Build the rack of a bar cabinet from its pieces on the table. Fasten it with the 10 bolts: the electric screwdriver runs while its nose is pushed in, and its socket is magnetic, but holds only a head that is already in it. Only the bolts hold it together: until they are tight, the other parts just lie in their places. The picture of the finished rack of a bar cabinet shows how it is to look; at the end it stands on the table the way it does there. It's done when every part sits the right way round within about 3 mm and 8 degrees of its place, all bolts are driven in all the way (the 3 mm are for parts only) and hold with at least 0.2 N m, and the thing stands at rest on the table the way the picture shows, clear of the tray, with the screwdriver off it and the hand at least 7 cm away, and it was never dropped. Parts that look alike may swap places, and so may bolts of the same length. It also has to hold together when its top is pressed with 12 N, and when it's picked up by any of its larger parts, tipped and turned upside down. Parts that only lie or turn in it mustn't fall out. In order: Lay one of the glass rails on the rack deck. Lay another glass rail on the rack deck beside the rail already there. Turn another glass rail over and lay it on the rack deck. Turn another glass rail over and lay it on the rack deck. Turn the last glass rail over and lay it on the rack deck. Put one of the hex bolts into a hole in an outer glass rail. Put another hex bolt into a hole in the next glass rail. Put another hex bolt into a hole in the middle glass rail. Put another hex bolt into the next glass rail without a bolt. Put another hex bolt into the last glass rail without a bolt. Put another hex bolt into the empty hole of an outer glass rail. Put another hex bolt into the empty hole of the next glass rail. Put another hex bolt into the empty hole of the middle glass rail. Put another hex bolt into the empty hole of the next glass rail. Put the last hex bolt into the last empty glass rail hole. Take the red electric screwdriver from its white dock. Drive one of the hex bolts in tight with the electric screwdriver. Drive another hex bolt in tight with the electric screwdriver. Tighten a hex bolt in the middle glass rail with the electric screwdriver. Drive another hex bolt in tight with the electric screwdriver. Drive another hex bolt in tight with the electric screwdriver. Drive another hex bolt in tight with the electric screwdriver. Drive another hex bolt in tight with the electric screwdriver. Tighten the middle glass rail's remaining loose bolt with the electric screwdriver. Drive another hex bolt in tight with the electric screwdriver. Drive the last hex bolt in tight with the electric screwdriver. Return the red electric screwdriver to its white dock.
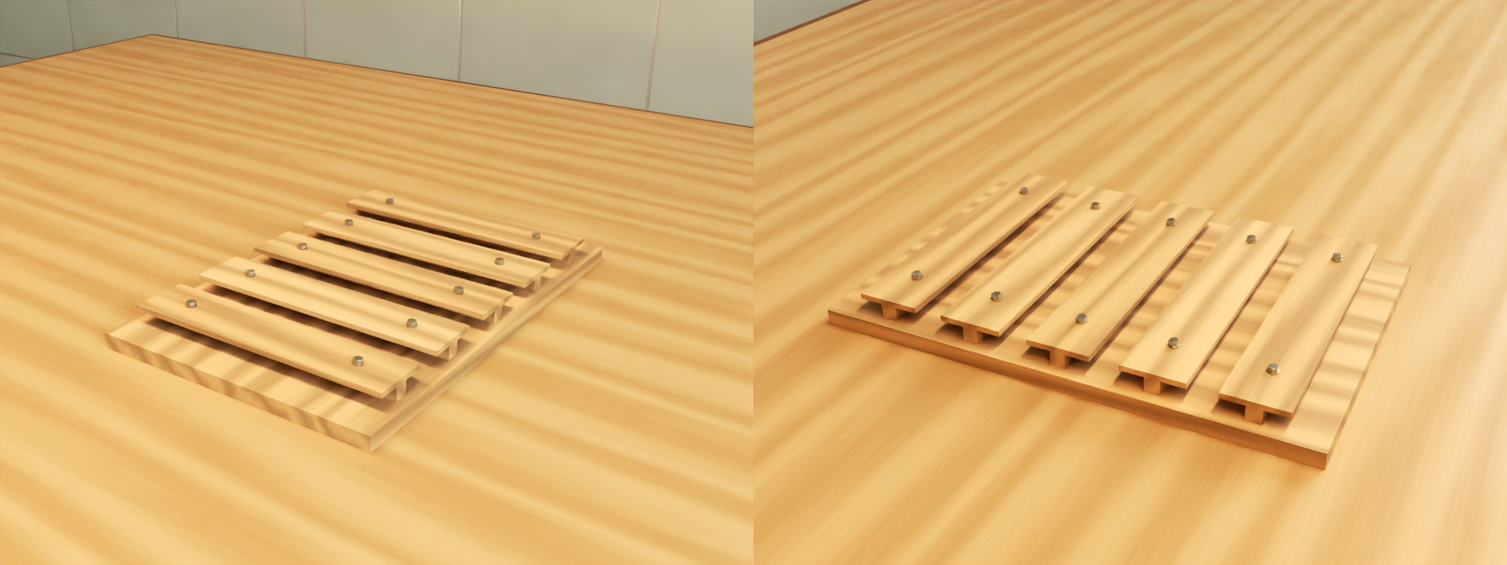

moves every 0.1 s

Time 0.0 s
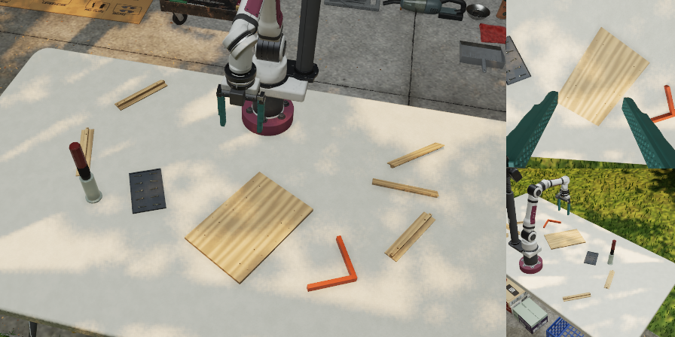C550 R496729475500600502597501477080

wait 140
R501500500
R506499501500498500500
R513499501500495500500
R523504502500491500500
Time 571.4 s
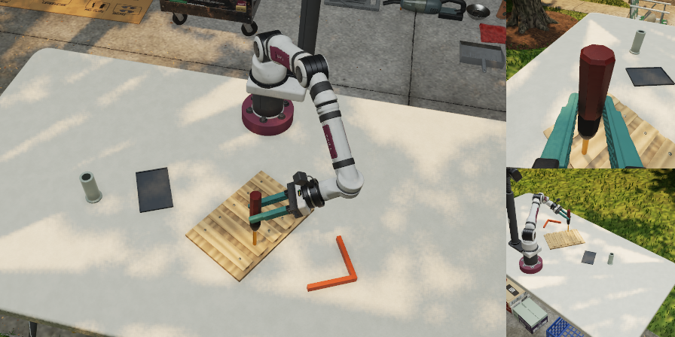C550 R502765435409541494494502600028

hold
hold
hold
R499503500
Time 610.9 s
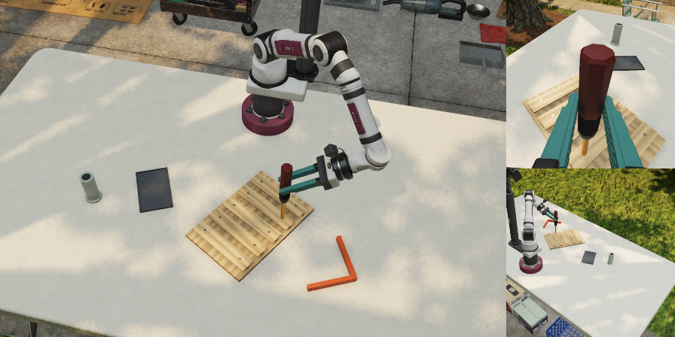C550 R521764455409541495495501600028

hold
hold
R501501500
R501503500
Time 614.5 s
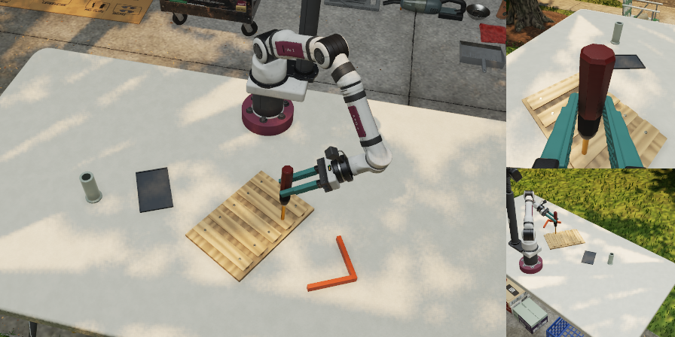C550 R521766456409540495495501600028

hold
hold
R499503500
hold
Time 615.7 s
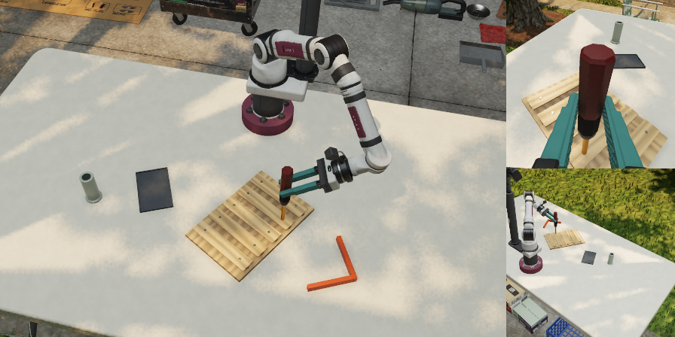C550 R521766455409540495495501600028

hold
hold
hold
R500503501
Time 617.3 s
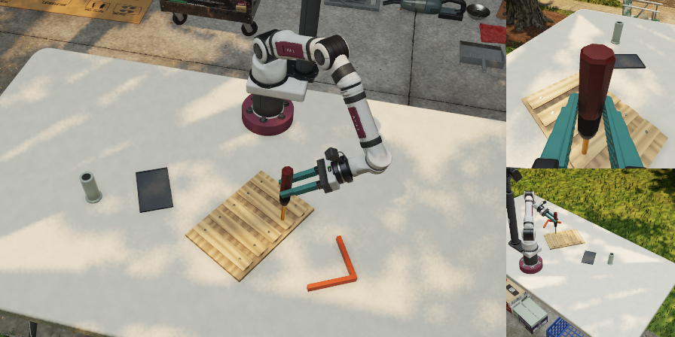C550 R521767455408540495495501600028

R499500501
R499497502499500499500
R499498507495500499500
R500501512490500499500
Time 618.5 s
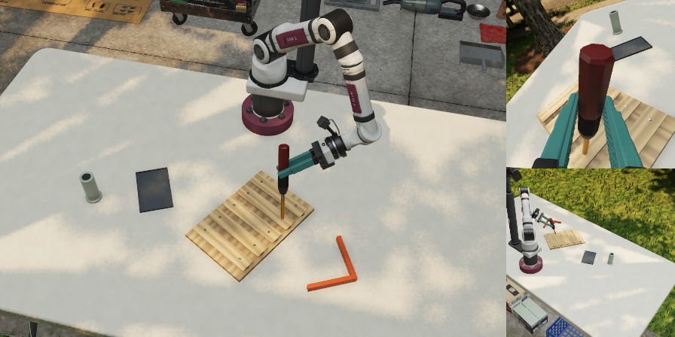C550 R521768471410537478495542591028

R500495503
hold
hold
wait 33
R501497499501500500500
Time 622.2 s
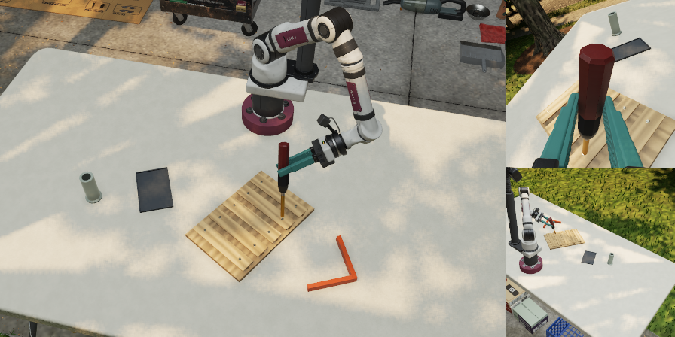C550 R521767471410537478495542591028

R503491498503500500500
R506485497507500501500
R510481495512500501500
R514481493516500501500
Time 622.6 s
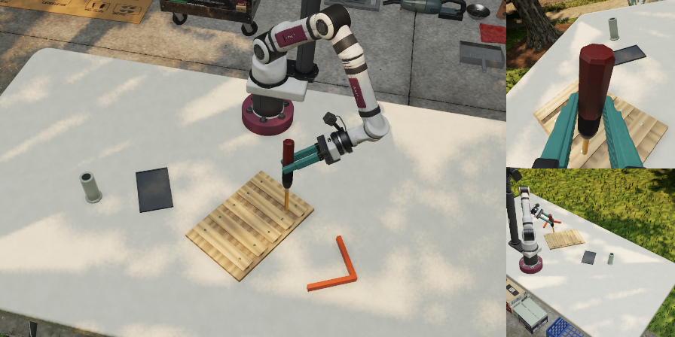C550 R524761469410539484496529596028

R515485492518500501500
R514490492517499501500
R512494493515499501500
R509496495511499501500
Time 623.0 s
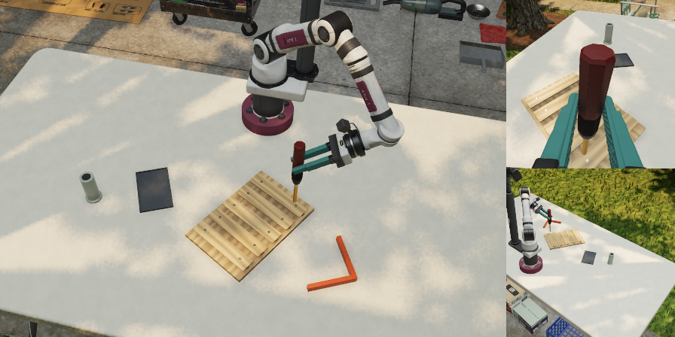C550 R529757467409542492495508600028

R505500497506500501500
R502501498502500501500
R501501499
hold
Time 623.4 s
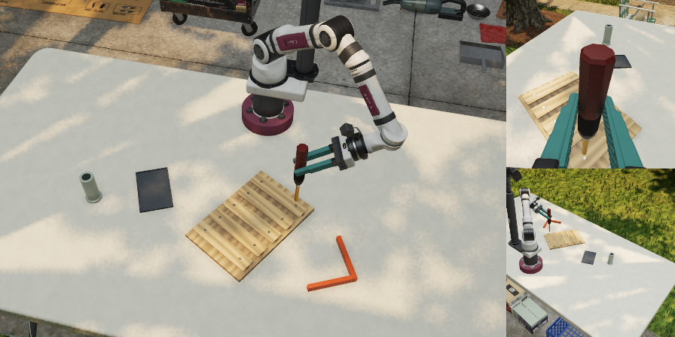C550 R531757466409541495495502600028

hold
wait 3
R500499500501500500500
hold
R500500500500500500500
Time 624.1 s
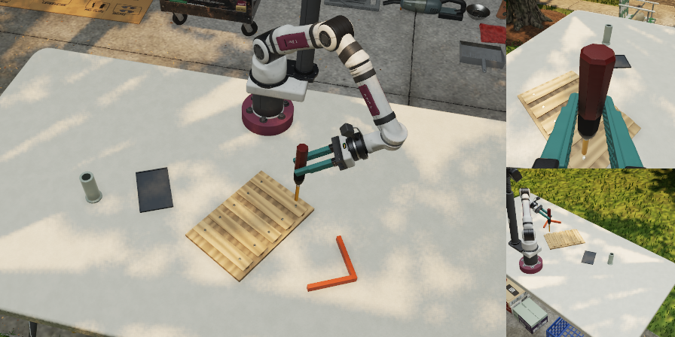C550 R531757466409541495495501600028

hold
hold
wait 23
R500502500
R500507501
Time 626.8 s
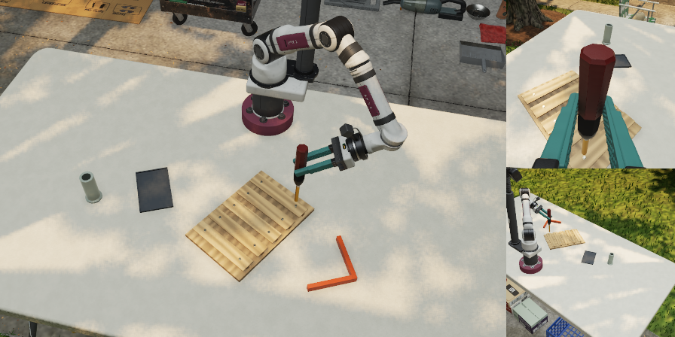C550 R531758466409541495495502600028

R500510501
R501509501
R501508501
R501506501
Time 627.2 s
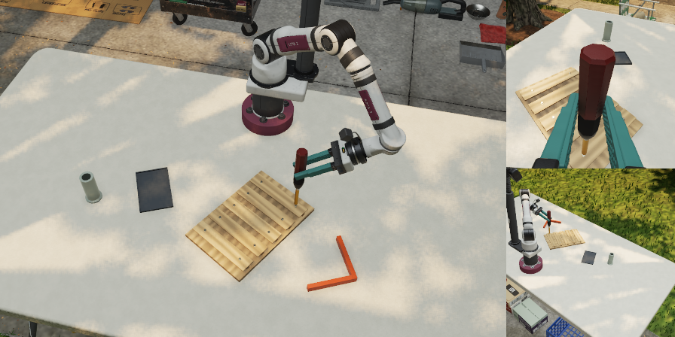C550 R531762466409541495495502600028

R500505500
R500503500
R500503500
R501503500
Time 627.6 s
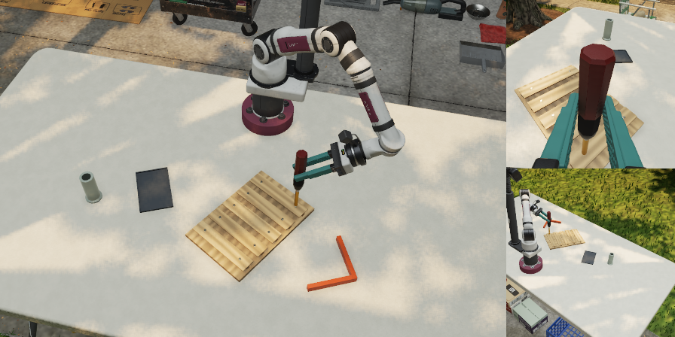C550 R531764466409541495495502600028

R500503500
R500503500
hold
R500503501
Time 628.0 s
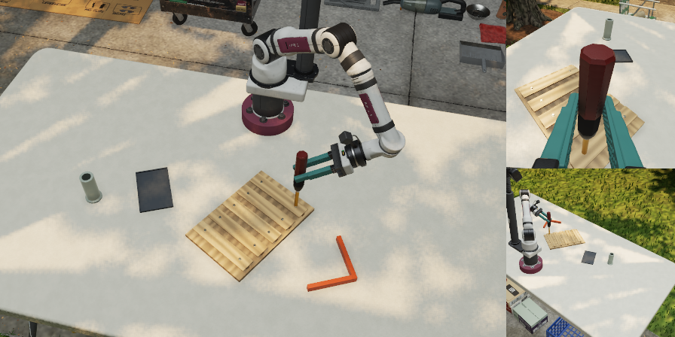C550 R531764466409541495495502600028

hold
hold
R500500500
R499499500
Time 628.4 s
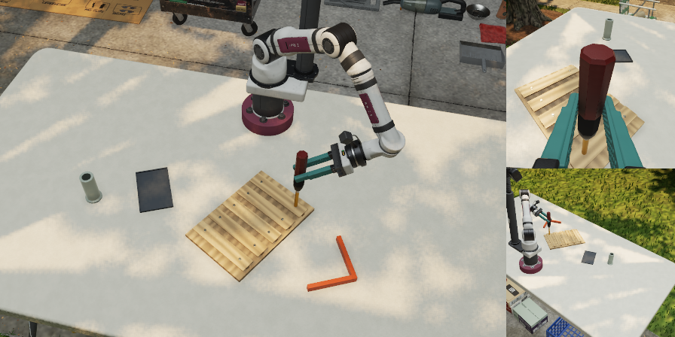C550 R531764466409541495495502600028

R499499500
hold
R500498500
hold
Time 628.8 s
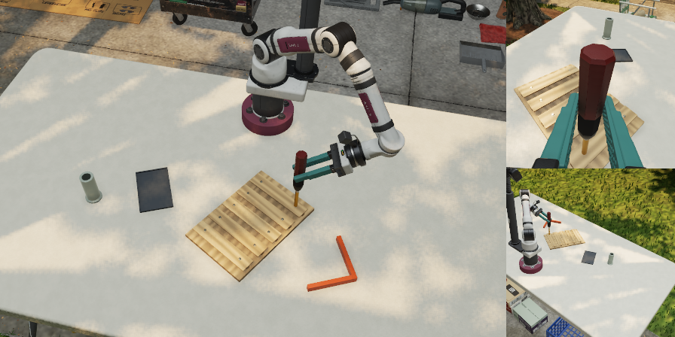C550 R531764466409541495495502600028

hold
hold
hold
hold
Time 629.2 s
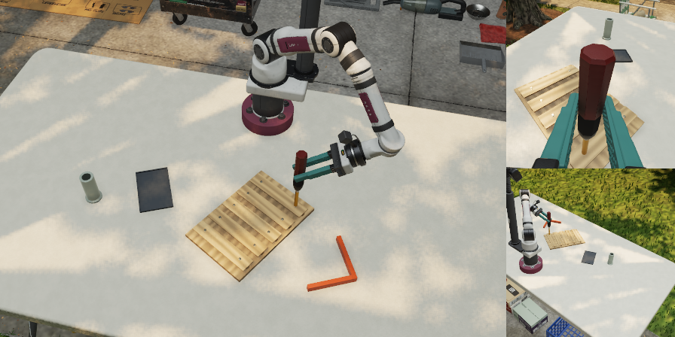C550 R531764466409541495495502600028

hold
hold
hold
hold
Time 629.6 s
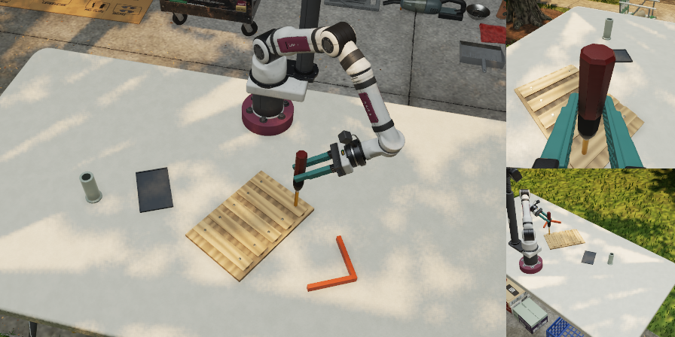C550 R531764466409541495495502600028

R500501500
R500502500
R500503500
R500504500
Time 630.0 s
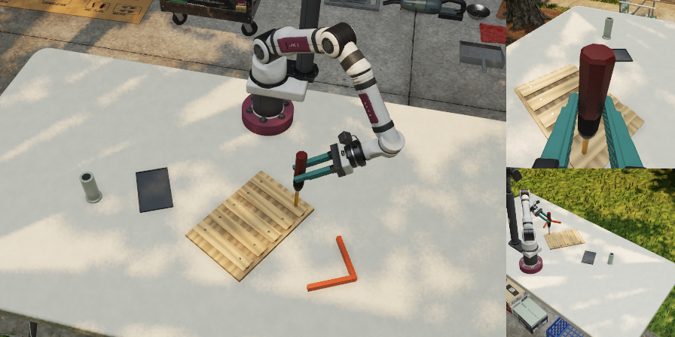C550 R531765466409541495495502600028

hold
hold
hold
R500502500
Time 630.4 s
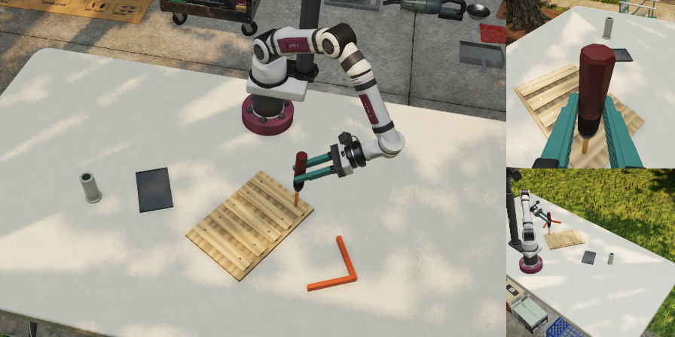C550 R531765466409541495495502600028

hold
R500503500
hold
R499502500
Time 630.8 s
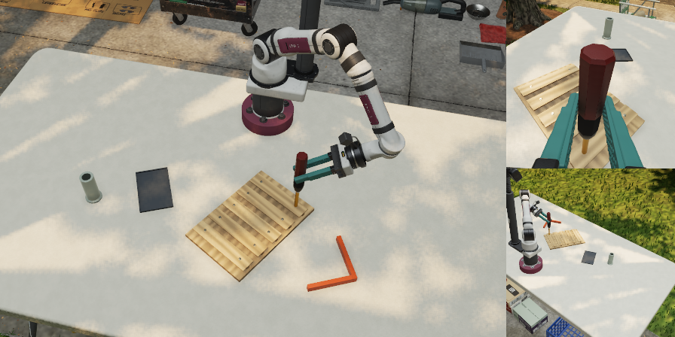C550 R531765466409541495495502600028

hold
hold
R500502500
R500503500
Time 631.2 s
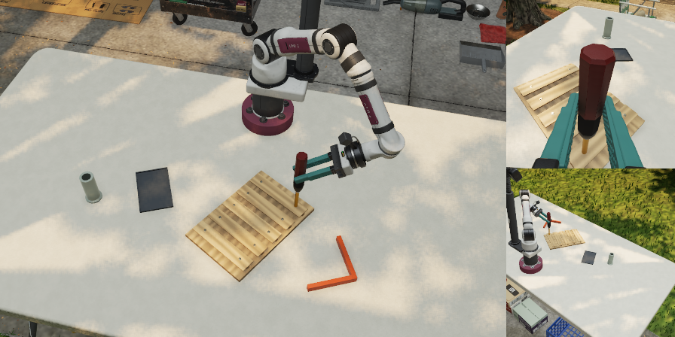C550 R531766466409541495495502600028

hold
hold
hold
hold
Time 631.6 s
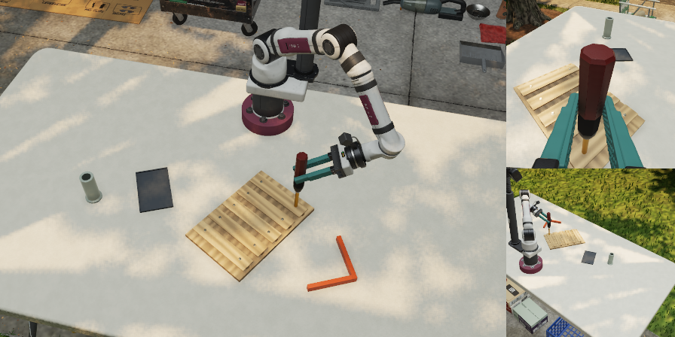C550 R531766466409541495495502600028

hold
R499503500
hold
hold
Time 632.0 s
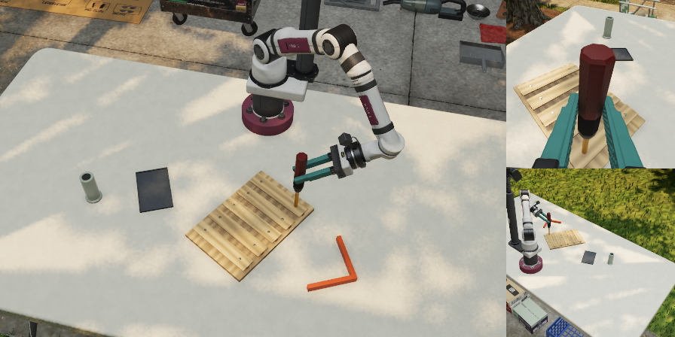C550 R531766466409541495495501600028

hold
hold
hold
hold
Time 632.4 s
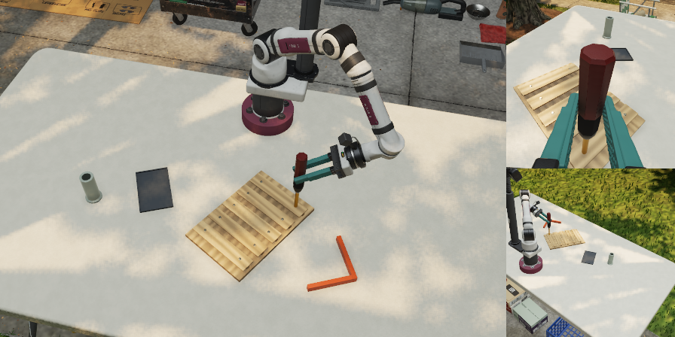C550 R531766466409541495495501600028

R500503500
hold
hold
R499502500
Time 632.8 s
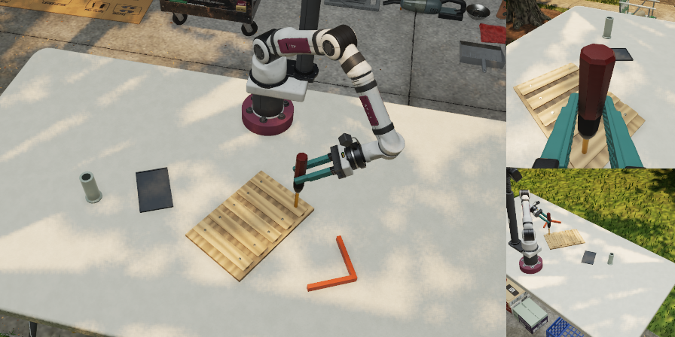C550 R531766466409541495495501600028

hold
R499503500
hold
hold
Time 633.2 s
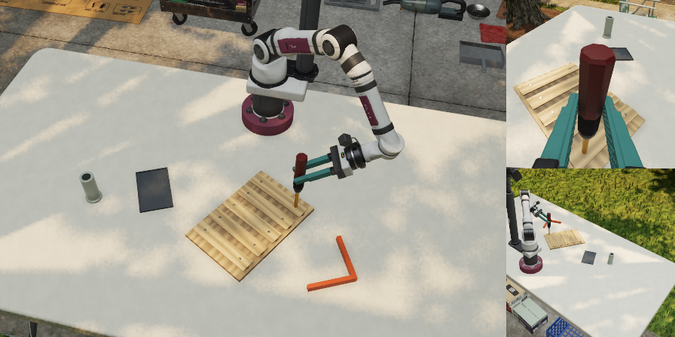C550 R531766466409541495495501600028

hold
hold
hold
hold
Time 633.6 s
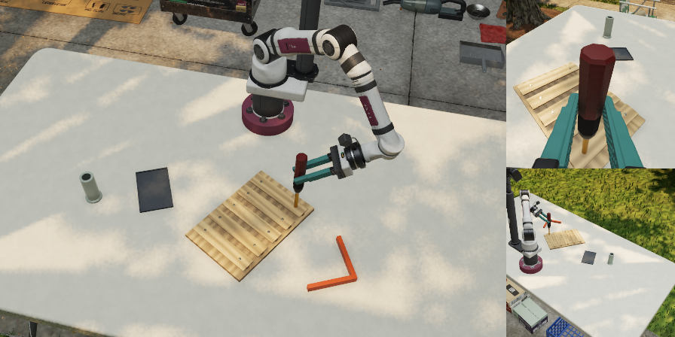C550 R531766466409541495495501600028

R500503500
hold
hold
hold
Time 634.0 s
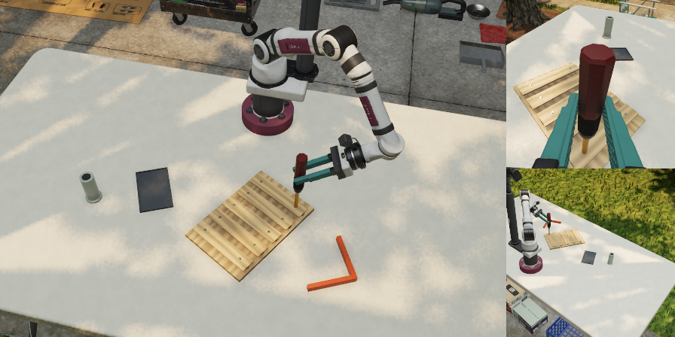C550 R531767466409541495495501600028

hold
hold
R499503500
hold
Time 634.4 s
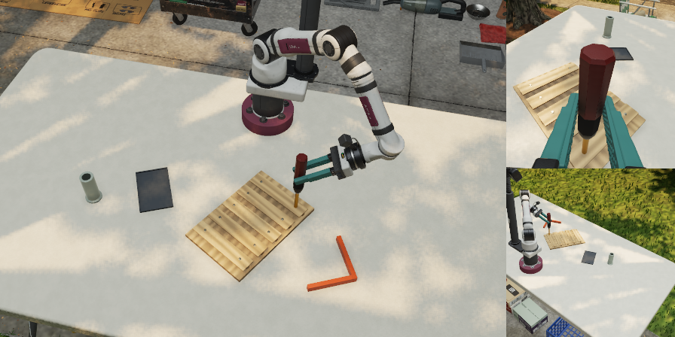C550 R531767466409541495495501600028

hold
hold
hold
hold
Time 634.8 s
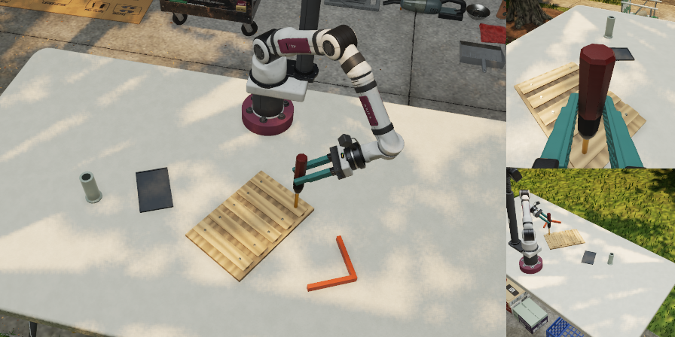C550 R531767466409541494494501600028

hold
hold
R500503500
hold
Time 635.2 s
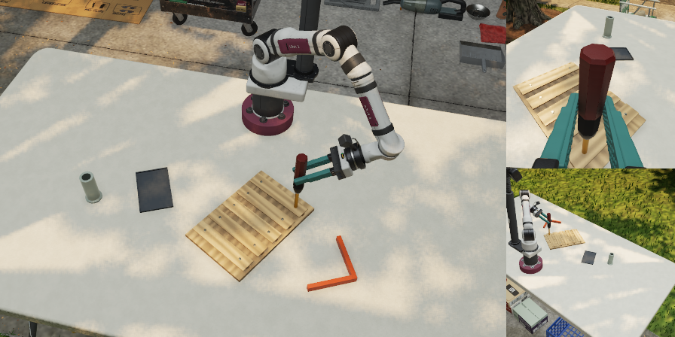C550 R531767466409541495495501600028

hold
hold
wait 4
R499502501
R499499501
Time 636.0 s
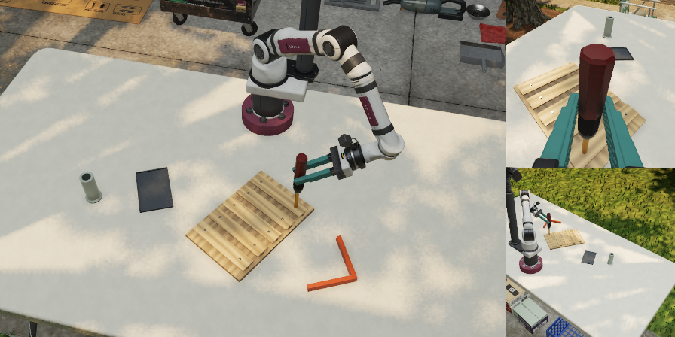C550 R531767466409541495495502600028

R499497503498500499500
R499499508493500499500
R499501514489500500500
R499503519485501500500
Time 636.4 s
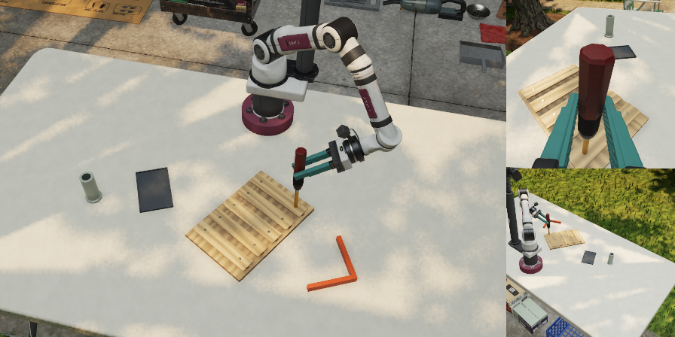C550 R531766470409541489494514599028

R499504522483501499500
R499506523482501499500
R499506521484501498500
R499505516488501498500
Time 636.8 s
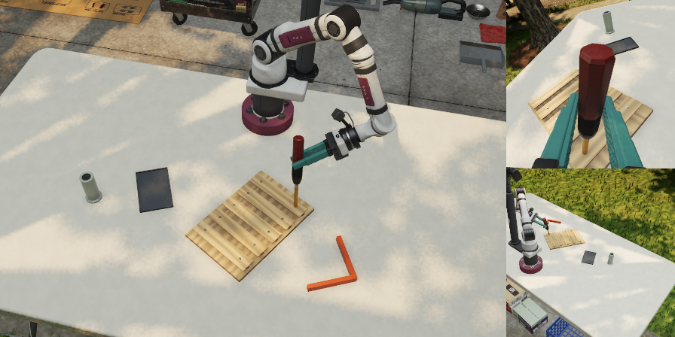C550 R530768479410538479494538592028

R499503511492501499500
R500498507
R500494505499501500500
R500495503
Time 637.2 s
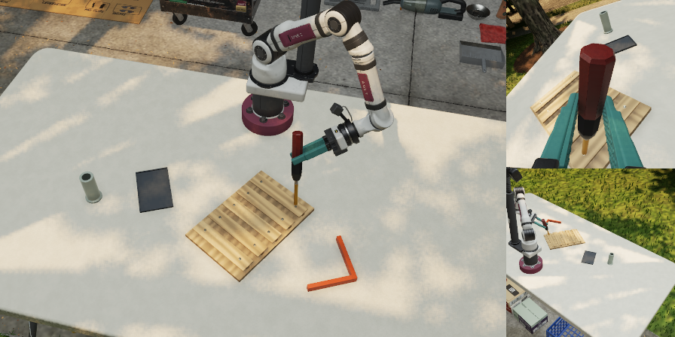C550 R530767482410537478495543590028

hold
hold
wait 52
R500496500
R499489500
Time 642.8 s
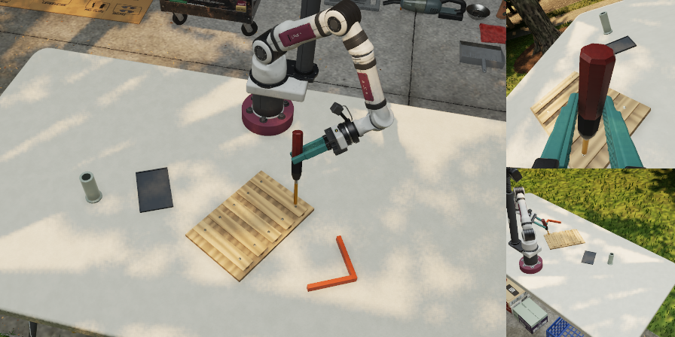C550 R530767482410537478495543590028

R493482499
R482477498501500500500
R469475498503500501500
R459476499504500501500
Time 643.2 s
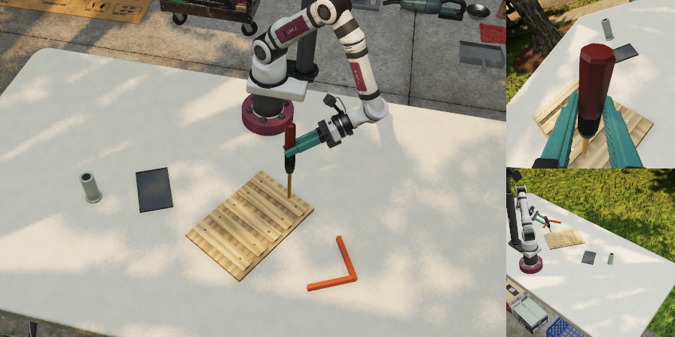C550 R523758481410538478495541591028

R452479500504500501500
R450482500504500501500
R448485500504501502500
R447487499504500502500
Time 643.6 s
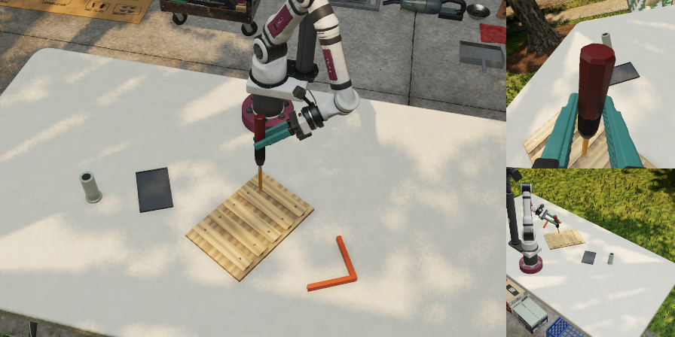C550 R502751481410539481496535594028

R447489499504500501500
R449490499504500501500
R450491498505500501500
R448491498505500501500
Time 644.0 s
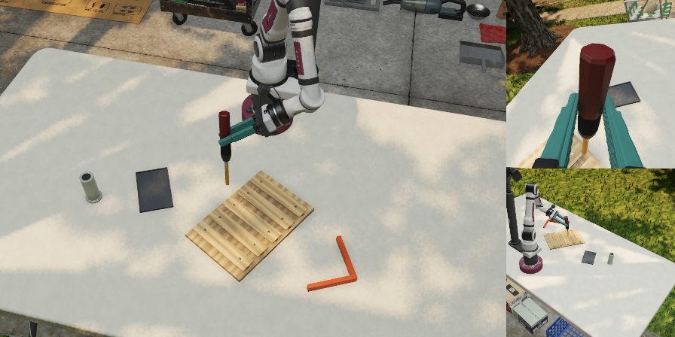C550 R480747480410540484496529596028

R447491499504500502500
R448492499504499501500
R448493499505499501500
R447494498504500501500
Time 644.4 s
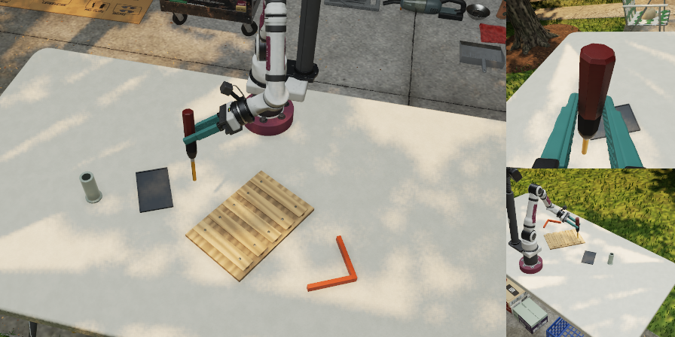C550 R457744480410541486495522597028

R446495498504500501500
R446496499504500501500
R447496500505500501500
R447496499505499501500
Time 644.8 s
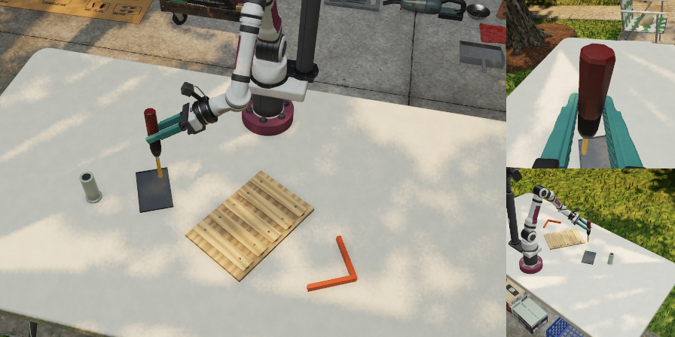C550 R435743480410542489496516599028

R447497498504499501500
R446497498504499501500
R447497498504499501500
R447499499505500501500
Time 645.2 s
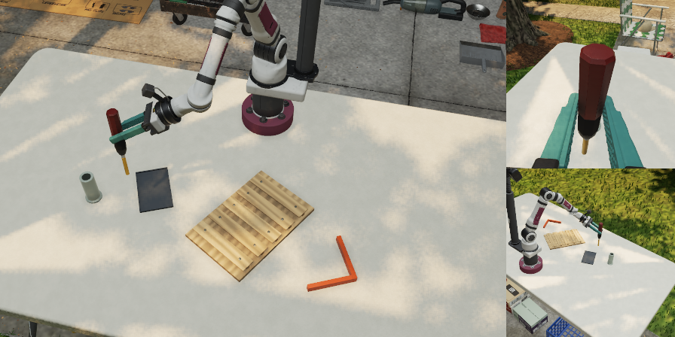C550 R412742479410542491495509599028

R449501499505500502500
R451501498504499502500
R456501497503499501500
R465503498
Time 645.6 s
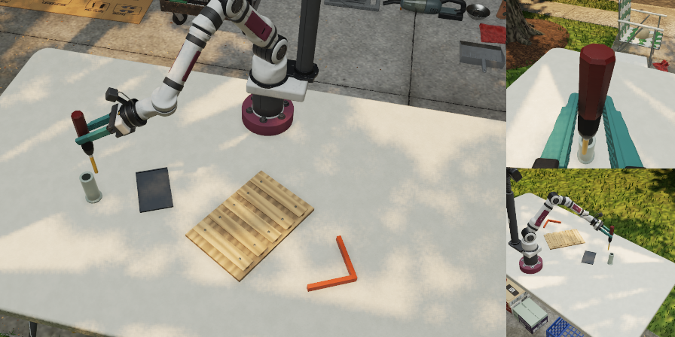C550 R391743478409542494495503600028

R476505499502500501500
R487506500
R495506500
hold
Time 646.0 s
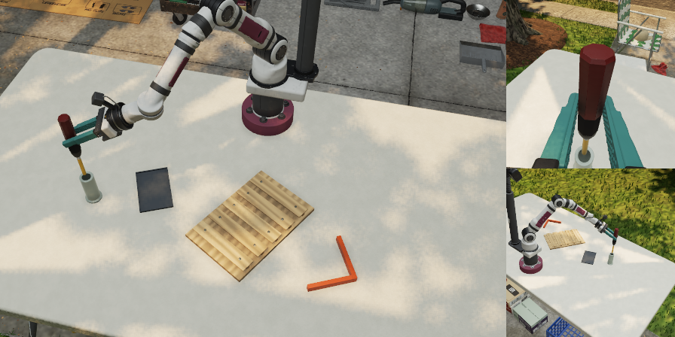C550 R385745478409541495495501600028

hold
hold
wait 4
R500503500
R501509500
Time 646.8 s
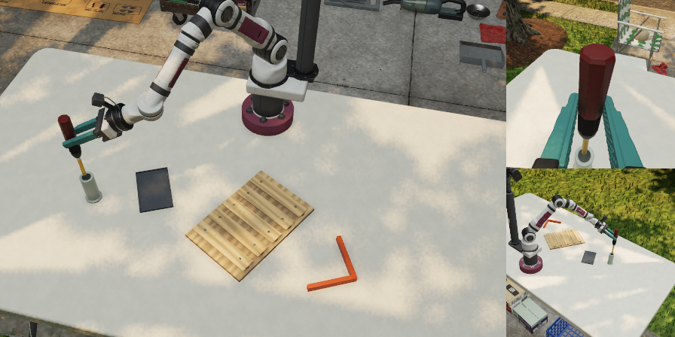C550 R385746478409541495495501600028

R501516501
R501521501
R500525500
R500528500
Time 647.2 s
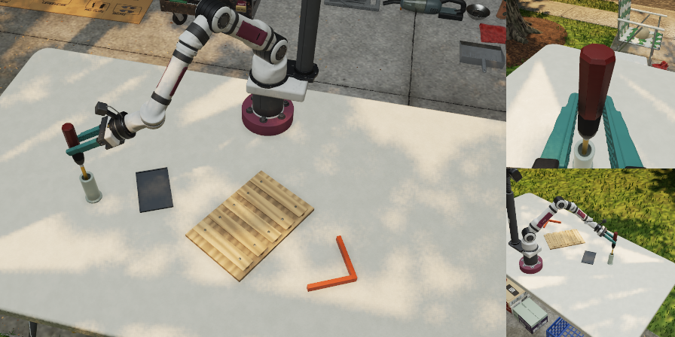C550 R385755478409541495495501600028

R501529500
R501527500
R501522500
R501515500
